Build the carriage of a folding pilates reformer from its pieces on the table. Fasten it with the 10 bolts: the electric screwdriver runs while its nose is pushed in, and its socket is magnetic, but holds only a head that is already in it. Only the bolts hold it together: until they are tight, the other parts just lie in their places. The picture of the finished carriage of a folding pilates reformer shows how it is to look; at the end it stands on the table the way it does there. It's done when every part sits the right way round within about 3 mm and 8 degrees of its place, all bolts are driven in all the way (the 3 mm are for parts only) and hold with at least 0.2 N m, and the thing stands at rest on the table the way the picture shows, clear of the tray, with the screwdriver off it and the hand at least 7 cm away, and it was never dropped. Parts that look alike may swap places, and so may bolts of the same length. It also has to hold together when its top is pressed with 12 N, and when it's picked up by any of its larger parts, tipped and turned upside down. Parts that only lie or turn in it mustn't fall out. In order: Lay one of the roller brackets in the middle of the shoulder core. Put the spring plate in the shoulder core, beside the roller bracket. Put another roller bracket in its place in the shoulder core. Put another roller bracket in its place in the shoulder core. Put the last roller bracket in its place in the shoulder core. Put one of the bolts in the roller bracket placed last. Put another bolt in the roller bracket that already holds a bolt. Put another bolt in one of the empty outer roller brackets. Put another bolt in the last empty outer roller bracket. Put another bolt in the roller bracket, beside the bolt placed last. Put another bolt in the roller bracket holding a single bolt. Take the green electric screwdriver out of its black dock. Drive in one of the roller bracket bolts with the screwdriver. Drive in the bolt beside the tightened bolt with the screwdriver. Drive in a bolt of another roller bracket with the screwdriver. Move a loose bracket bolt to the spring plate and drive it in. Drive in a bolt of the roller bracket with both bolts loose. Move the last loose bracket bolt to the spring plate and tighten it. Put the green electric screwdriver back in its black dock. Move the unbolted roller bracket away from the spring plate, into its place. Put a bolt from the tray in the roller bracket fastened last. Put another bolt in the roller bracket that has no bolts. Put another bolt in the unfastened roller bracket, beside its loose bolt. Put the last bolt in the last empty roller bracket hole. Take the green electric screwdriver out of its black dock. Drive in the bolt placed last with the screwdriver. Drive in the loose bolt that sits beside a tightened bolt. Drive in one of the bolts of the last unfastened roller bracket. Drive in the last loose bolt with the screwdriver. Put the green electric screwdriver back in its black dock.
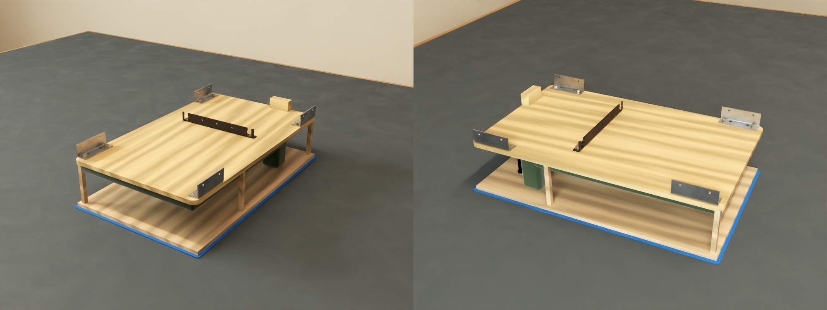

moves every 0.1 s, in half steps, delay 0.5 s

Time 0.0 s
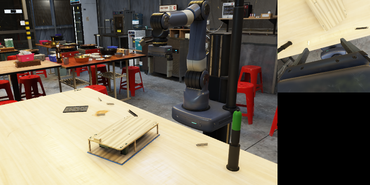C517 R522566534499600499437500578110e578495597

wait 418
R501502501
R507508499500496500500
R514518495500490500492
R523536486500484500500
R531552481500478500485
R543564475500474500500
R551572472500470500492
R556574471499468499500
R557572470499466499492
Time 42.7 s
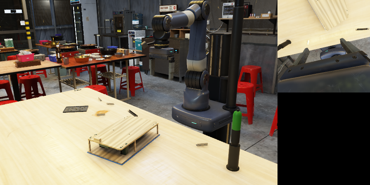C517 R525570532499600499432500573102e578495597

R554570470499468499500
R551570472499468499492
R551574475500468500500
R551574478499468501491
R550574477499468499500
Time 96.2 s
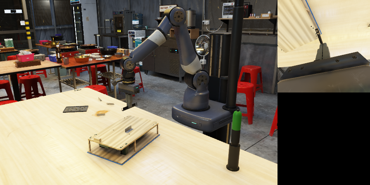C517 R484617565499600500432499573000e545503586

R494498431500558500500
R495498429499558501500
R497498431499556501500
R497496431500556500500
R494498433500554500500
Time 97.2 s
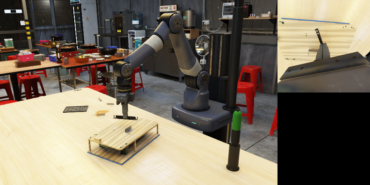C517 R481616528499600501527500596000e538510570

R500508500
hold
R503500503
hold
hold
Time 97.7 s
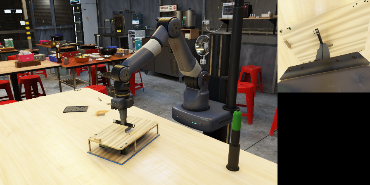C517 R479619517500600500555500583000e535515562

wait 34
R497498497
R494498491
R490500484
R489504483
R492512486
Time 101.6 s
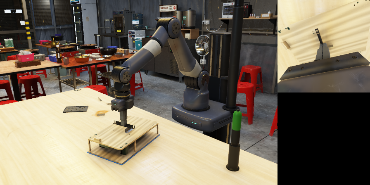C517 R480619517499600500555500584000e535515562

R497518494499502501500
R500520500
R501516501
R503510503
R501508504
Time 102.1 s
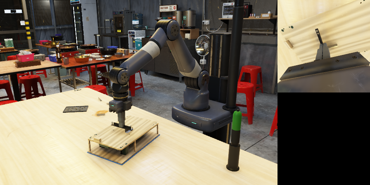C517 R477620514499600500555500584000e533518560

R501506504
R500504503
R501504504
hold
hold
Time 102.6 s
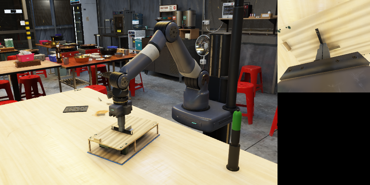C517 R477625513499600500556501583000e532519559

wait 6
R501502504501500499500
R500502503501500499507
hold
R500500503500500500507
hold
hold
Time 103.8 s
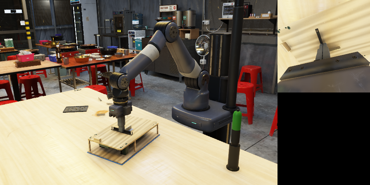C517 R477625513499600499556502583000e531520559

R501496501
R501492501500500500509
R501484501
R501480501500500500506
R500478503
R500480503
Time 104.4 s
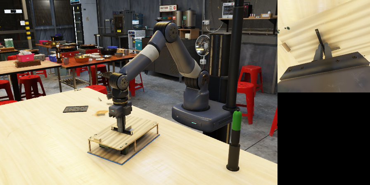C517 R477625514499600499555501583010e531520559

R500488503
hold
hold
hold
hold
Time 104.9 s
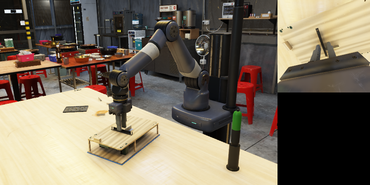C517 R477621514499600500555501583025e533518560

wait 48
R501496501
R503494500
R500492506500502500500
R495492518500504500500
R488496534500508500505
R481502552500514500500
R473506570500518500500
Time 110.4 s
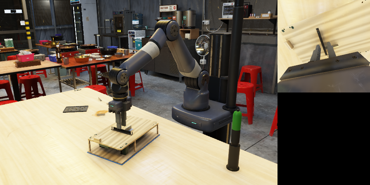C517 R477620514499600500555501583025e533518560

R469510583500522500500
R468512590500524500500
R463510594501524501500
R459508596501526501503
R459508593500526500500
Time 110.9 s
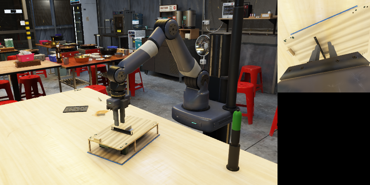C517 R473620525500600500564500577030e531516566

R460508594500524500504
R462510596501524501500
R462514598501524501500
R462516596501524501500
R463516597501526501504
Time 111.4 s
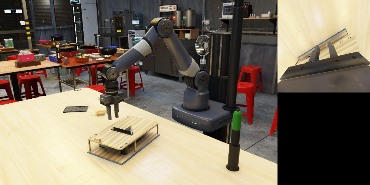C517 R463623548500600500579500561033e527515574

R466516597500526500500
R466516597500524500500
R463510597501524501500
R465510593501524501504
R470514587501522501500
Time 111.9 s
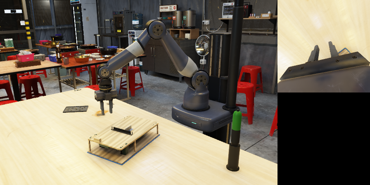C517 R452627574499600500591501541039e520518586

R476516570500518500500
R484514546500512500500
R490512527501508501500
R497510511
R501506501501500501504
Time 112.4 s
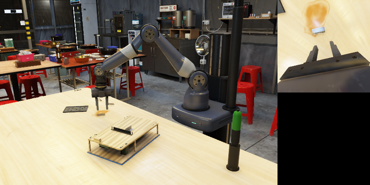C517 R442631603499600500599501517043e512525601

R503502500500500500500
hold
R500500500500500500497
hold
hold
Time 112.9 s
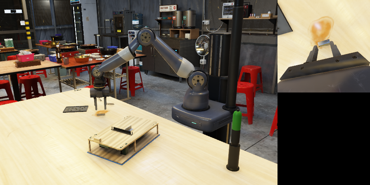C517 R439635610499600501599501510043e509528604

R503498500
hold
hold
hold
hold
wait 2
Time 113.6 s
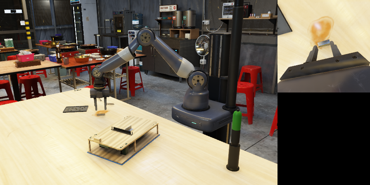C517 R439635610499600501599501510044e509528604

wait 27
R501500499500500500494
R503504492
R502510484499500501484
R505514479
R505516482500498500495
R504514487
R502508493
R500504497
R500504500
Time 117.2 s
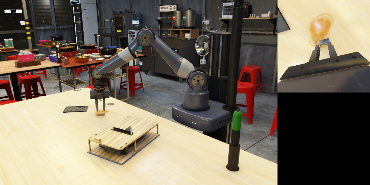C517 R439636608499600500599501510026e509529603

hold
hold
hold
hold
hold
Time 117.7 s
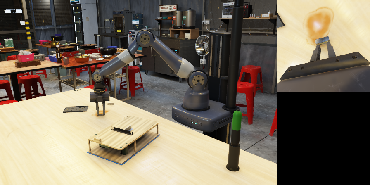C517 R440640605499600500599501511024e508530602

hold
hold
hold
hold
R501502499
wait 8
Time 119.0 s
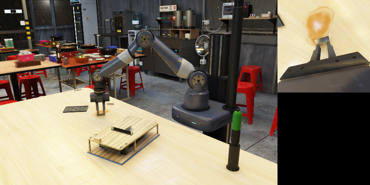C517 R440640605499600500599501511024e507530602

R501502499
R501504496
R502504493
R502506490
R502508490
R502508493
R503506494
R501504496
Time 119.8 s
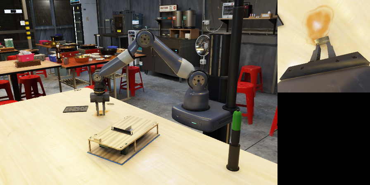C517 R440640604499600500599501511024e507530601

R500500497
R500494500500500500504
R500484503
R501480504500500500513
R501484507
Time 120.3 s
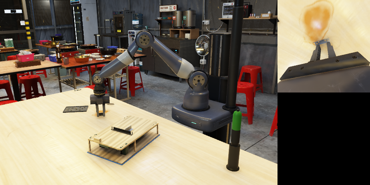C517 R440642602499600500599501511024e507531600

R501490510500500500518
R498490510
R500492508500500500512
R501494507
R503496506
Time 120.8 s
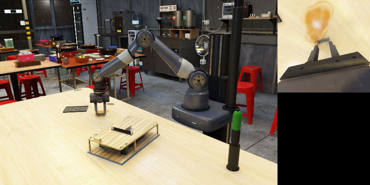C517 R440639603499600500599501511041e508530601

hold
hold
hold
hold
hold
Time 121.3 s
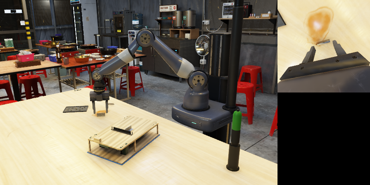C517 R440638605499600500599501511062e508529602

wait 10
R501502501
R500506506
R500510506
R500516506
R501518504
R500514503
R500506500
R500502500501498501500
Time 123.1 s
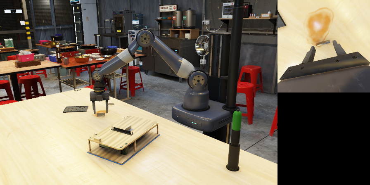C517 R440638606499600500599501511062e508530602

R503500500501498501460
R503498500500500500460
R501496501499500501460
R500498500499500501460
R501498499500500500490
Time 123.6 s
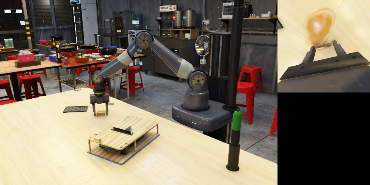C517 R439642607499600500599501512062e506532602

R501500499500500500490
R501498501500500500490
R501498501
hold
hold
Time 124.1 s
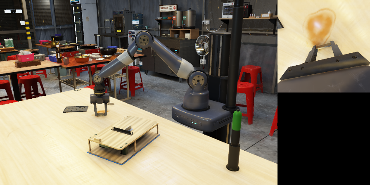C517 R439642606498600500599502512048e506532602

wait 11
R501494499
R500488500
R501482501
R504476499500498500500
R510472487500494500500
R520470472500486500500
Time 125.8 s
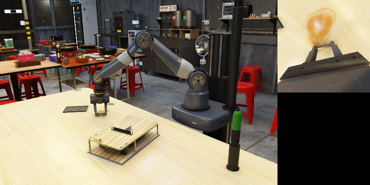C517 R439642607499600500599501512048e506532602

R535470458500478500500
R546470447500472500500
R553470434500468500500
R559470429499466499500
R563470425500464497500
